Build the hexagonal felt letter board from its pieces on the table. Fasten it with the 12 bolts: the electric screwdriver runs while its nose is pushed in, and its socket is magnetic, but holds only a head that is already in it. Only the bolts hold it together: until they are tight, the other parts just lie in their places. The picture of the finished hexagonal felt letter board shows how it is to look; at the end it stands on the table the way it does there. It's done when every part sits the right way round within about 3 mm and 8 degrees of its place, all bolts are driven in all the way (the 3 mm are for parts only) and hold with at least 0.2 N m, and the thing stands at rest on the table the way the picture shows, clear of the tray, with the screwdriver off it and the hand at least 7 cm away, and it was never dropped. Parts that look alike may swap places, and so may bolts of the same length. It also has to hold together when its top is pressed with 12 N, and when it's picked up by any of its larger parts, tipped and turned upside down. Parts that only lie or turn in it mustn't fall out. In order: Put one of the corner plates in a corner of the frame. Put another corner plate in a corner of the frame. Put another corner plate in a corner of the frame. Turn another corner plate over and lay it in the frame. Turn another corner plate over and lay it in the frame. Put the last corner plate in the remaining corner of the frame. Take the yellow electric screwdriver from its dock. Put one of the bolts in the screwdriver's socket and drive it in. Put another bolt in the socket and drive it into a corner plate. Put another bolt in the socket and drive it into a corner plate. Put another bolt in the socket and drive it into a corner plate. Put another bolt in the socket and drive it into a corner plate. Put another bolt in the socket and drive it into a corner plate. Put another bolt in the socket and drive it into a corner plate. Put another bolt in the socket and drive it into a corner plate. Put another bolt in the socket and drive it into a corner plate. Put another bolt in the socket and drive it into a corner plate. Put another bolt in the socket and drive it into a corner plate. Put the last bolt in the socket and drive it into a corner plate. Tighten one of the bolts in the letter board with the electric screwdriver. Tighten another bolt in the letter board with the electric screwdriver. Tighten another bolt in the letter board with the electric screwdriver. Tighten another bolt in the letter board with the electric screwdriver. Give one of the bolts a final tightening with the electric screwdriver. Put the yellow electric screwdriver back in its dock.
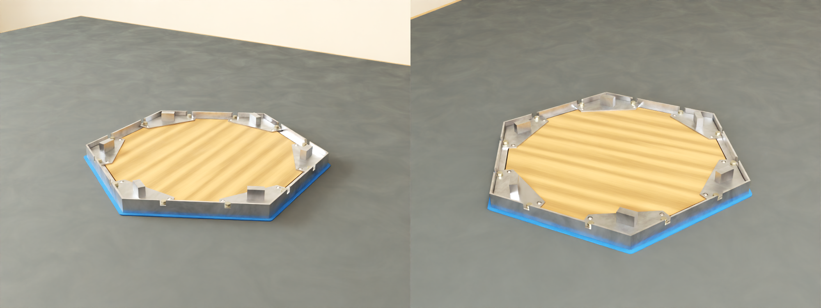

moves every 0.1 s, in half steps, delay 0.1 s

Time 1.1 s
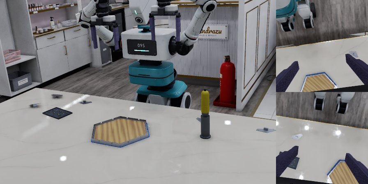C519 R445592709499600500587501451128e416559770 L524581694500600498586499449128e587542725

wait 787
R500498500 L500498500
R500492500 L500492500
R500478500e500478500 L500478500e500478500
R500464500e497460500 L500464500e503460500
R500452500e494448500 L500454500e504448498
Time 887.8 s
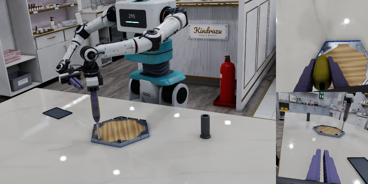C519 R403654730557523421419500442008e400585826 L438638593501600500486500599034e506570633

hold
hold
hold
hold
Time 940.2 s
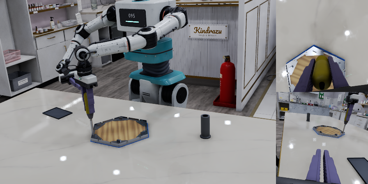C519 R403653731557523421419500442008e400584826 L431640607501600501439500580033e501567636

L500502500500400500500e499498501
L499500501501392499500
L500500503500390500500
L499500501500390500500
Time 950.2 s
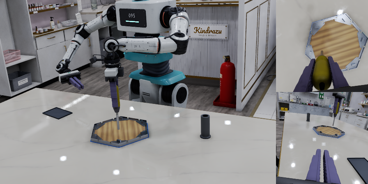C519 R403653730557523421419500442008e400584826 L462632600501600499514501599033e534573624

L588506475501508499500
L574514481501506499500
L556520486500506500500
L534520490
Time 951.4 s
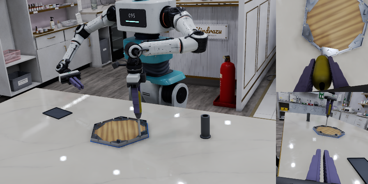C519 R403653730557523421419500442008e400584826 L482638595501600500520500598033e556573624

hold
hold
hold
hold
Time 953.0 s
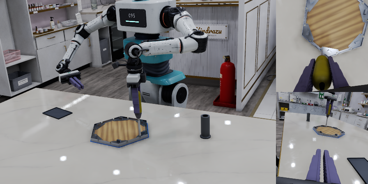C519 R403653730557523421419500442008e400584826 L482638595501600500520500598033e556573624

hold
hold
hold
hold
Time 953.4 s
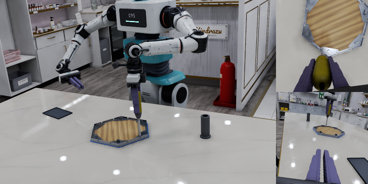C519 R403653730557523421419500442008e400584826 L482638595501600500520500598033e556573624

hold
hold
hold
hold
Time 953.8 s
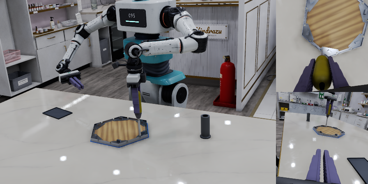C519 R403653730557523421419500442008e400584826 L482638595501600500520500598033e556573624

hold
hold
hold
hold
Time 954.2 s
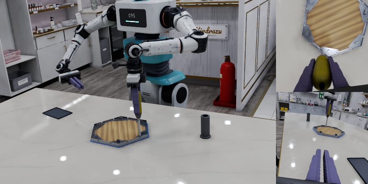C519 R403653730557523421419500442008e400584826 L482638595501600500520500598033e556573624

hold
hold
hold
hold
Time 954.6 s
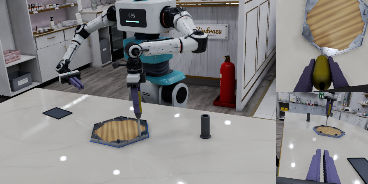C519 R403653730557523421419500442008e400584826 L482638595501600500520500598033e556573624

hold
hold
hold
hold
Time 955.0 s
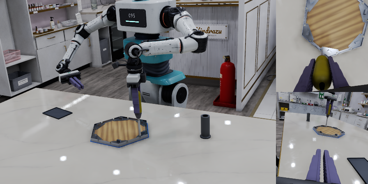C519 R403653730557523421419500442008e400584826 L482638595501600500520500598033e556573624

hold
L500498500500498500500
L497502500500488500500
L493504502500476500500
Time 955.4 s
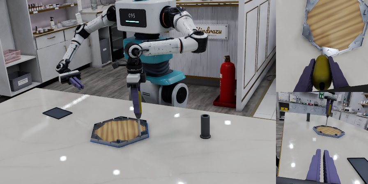C519 R403653730557523421419500442008e400584826 L482638594501600500518500598033e556573624

L494504503500470500500
L499504501500474500500
L500502500500486500500
L500498500
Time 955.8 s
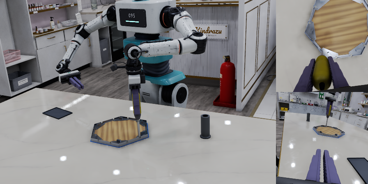C519 R403653730557523421419500442008e400584826 L482639594501600500499500600033e555574625

hold
hold
hold
hold
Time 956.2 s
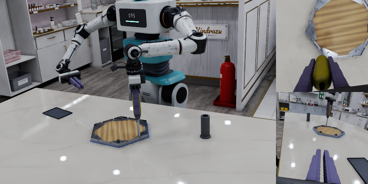C519 R403653730557523421419500442008e400584826 L482639594501600500499500600033e555574625

hold
L500500500
L500502500
L500504500
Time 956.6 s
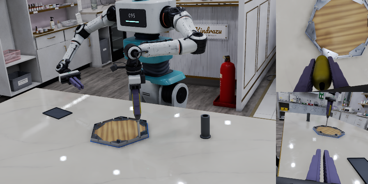C519 R403653730557523421419500442008e400584826 L482639594501600500499500600033e555574625

hold
hold
hold
hold
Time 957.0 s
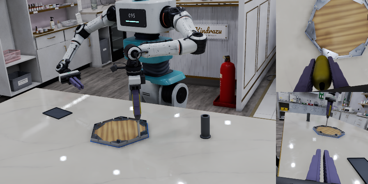C519 R403653730557523421419500442008e400584826 L482640594501600500499500600033e555574625

hold
L500504500
L499514501
L499516501
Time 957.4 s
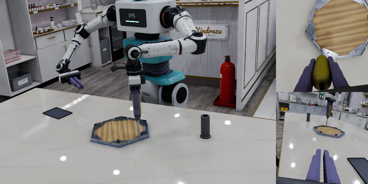C519 R403653731557523421419500442008e400584826 L482640594501600500499500600033e555574625

L500502500
L500494500
L500494500e503492497
hold
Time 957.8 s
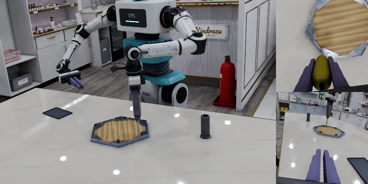C519 R403653730557523421419500442008e400584826 L482640594502600500499500600033e555575625

L500496500500498500500
hold
hold
L500500500
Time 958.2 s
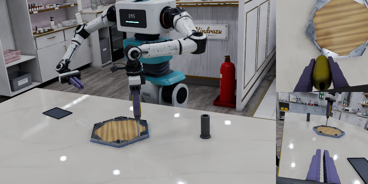C519 R403653730557523421419500442008e400584826 L482640594501600500498500600033e555574624

L500510500
L499518501
L499508501
L500494500
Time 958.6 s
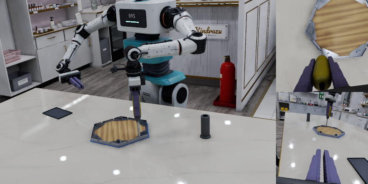C519 R403653731557523421419500442008e400584826 L482641594502600500498500600033e554574624

L501494501
hold
hold
hold
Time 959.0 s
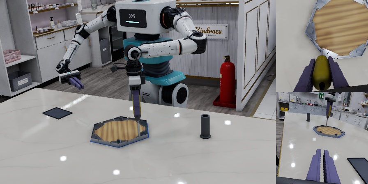C519 R403653730557523421419500442008e400584826 L482640594501600500498500600033e555574624

hold
L500498500500512500500
L500498500500532500500
L500498500500558500500
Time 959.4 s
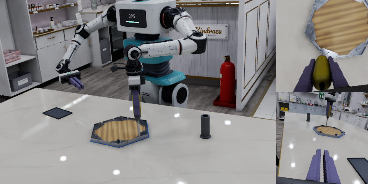C519 R403653730557523421419500442008e400584826 L482640594502600500505500600033e555574624

L500498500500584500500
L500498500500602500500e499490499
L500498500500608500500
L501500501500608500500
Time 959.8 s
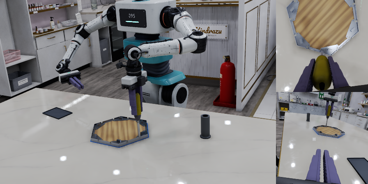C519 R403653730557523421419500442008e400584826 L481640597501600499565500576033e555573624

L501500501500608500500
L500500500500608500500e501492499
L500498500500608500500
L500498500500608500500
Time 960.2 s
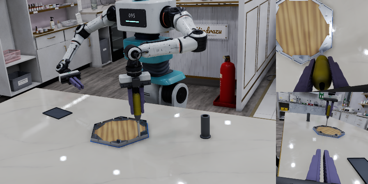C519 R403653730557523421419500442008e400584826 L481640600501600498600500504033e555572624

L500498500500610500500
L500498500500610500500
L500498500500608500500e501490499
L500498500500608500500
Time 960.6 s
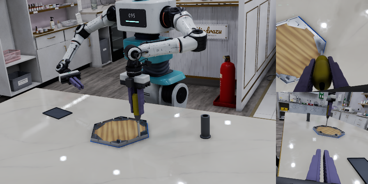C519 R403653730557523421419500442008e400584826 L484640602500600499571499429033e555571624

L500498500501608501500
L500498500501608501500
L500498500500608500500
L499498501500608500500e501490499
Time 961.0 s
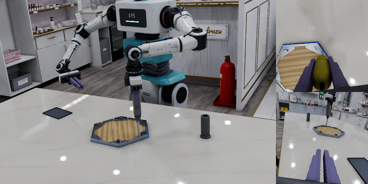C519 R403653730557523421419500442008e400584826 L488640601499600500497500400033e555570624

L499498501500610500500
L500498500501610501500
L500498500501608501500
L500498500500608500500
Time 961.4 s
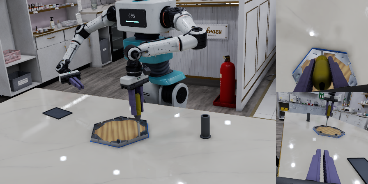C519 R403653730557523421419500442008e400584826 L489640598499600501424500435033e555569624

L499498501500608500500
L499498501500608500500e499492499
L499498501500610500500
L499498501501610499500
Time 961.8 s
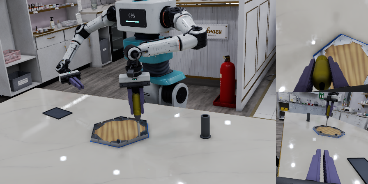C519 R403653730557523421419500442008e400584826 L488640595500600501401500511033e555568623

L499498501503608500500
L501498501501598501500
L501500501501576501500e501492499
L500500500501550499500
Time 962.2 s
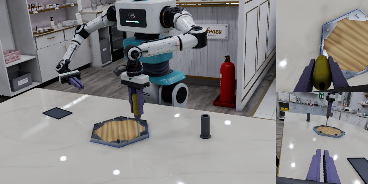C519 R403653730557523421419500442008e400584826 L485640593500600501436500577033e555568623

L499500501501522499500
L501500501500506500500
L501500501
hold
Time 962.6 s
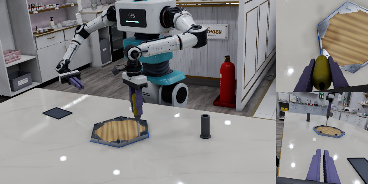C519 R403653730557523421419500442008e400584826 L484640593501600500449500586033e555567623

hold
L500508500
L500518500
L500512500
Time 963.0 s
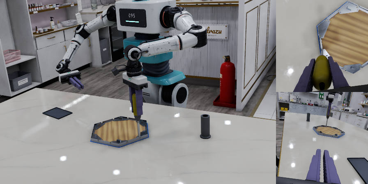C519 R403653731557523421419500442008e400584826 L484641593501600501449500586033e555567623

L501494501
L501492501
L501498501
hold
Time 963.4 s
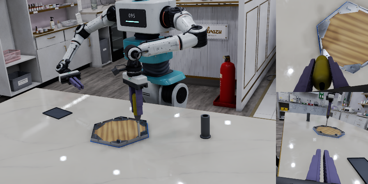C519 R403653730557523421419500442008e400584826 L484640593501600500449500586033e555567623

hold
hold
L500498500501496499500
L500498500501476499500
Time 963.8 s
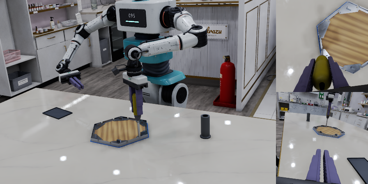C519 R403653730557523421419500442008e400584826 L485640593501600500449500586033e556567623

L500498500501452499500
L501498501500426500500
L501498501500404500500
L500498500500394500500e497500500
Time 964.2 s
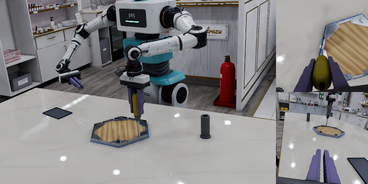C519 R403653730557523421419500442008e400584826 L486640594500600501417500556033e555568623

L500498500501392499500
L500500500501392499500
L501500501500392500500
L501500501501392501500e503500500
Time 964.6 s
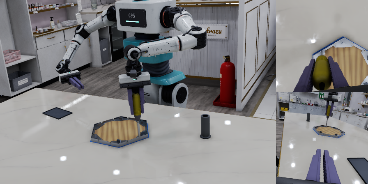C519 R403653730557523421419500442008e400584826 L489640596500600501403500478033e555568623

L501498501501392501500
L500498503500392500500
L499498501501392499500
L499498501503392500500
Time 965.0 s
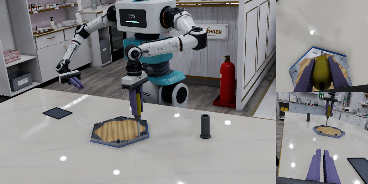C519 R403653730557523421419500442008e400584826 L489640599499600500450499414033e556569624

L499498501501392501500e501500501
L499498501500392500500
L499498501500392500500
L499498501501392501500
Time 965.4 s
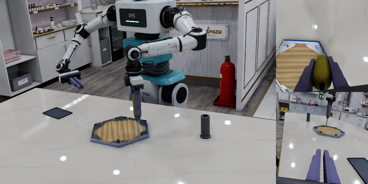C519 R403653730557523421419500442008e400584826 L486640602500600499529499404033e555570624

L500498500500392503500
L500498500500392503500e503500500
L499498499500392500500
L497498500500392500500
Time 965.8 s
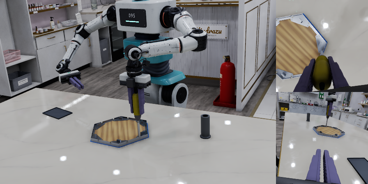C519 R403653730557523421419500442008e400584826 L483640601500600499590500456033e555571624

L497498500499392501500
L499498501499392501500e503500500
L497498500499392501500
L497498500499392501500
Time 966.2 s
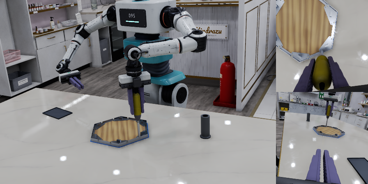C519 R403653730557523421419500442008e400584826 L481640599501600499593499536033e555572624

L499498499499392501500
L499498499500392503500
L499498499501396501500e500502500
L499498499500416500500
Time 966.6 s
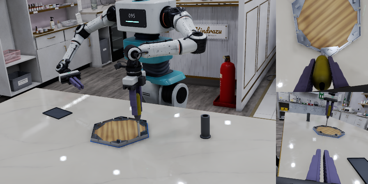C519 R403653730557523421419500442008e400584826 L481640595501600500538500592033e555574624

L500498500499438501500
L500498500499466501500
hold
hold
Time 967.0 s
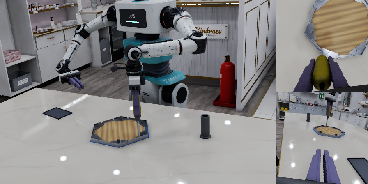C519 R403653730557523421419500442008e400584826 L482640594501600500501500600033e555574625

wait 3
L500496500
L500492500
L500490500
L500488500
L500490500
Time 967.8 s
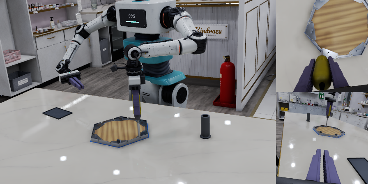C519 R403653730557523421419500442008e400584826 L482640594501600500501500600033e555574624

L500492500
L500492500
L500492500
hold
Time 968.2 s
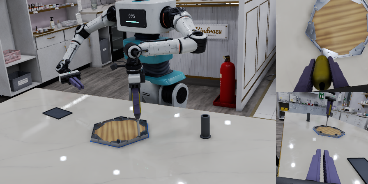C519 R403653730557523421419500442008e400584826 L482638594501600500501500600033e555573624

hold
hold
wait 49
L500494500
L500486500
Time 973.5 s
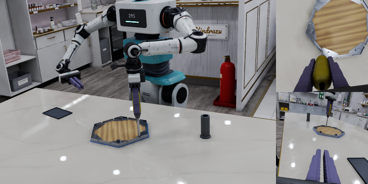C519 R403653730557523421419500442008e400584826 L482638594501600500501500600033e555573624

L493474502500502500500
L478462507500504500500
L457464512500506500500
L430482517500508500500
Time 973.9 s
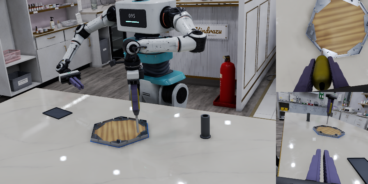C519 R403653730557523421419500442008e400584826 L480633595501600500502500600033e553572624

L412498522500512500500e418498498
L406502525499512499500
L406500525499512501500
L408500527500512500500
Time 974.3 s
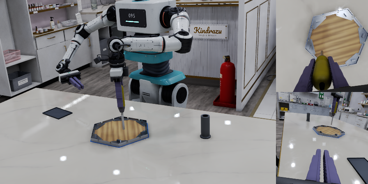C519 R403653730557523421419500442008e400584826 L462631599502600500510500600033e536572624

L406500525500512500500
L405502527499512501500
L410506524497510503500
L426512519499508501500
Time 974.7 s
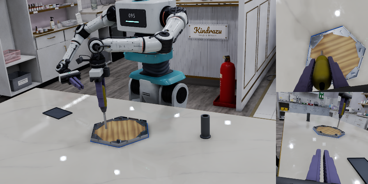C519 R403653730557523421419500442008e400584826 L441632605502600501519499598033e516571629

L447520514499506501500
L469522507499504501500
L486518503
hold
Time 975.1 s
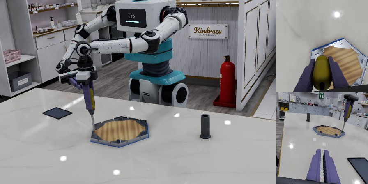C519 R403653730557523421419500442008e400584826 L429636609502600500524500597033e503571635

hold
hold
hold
hold
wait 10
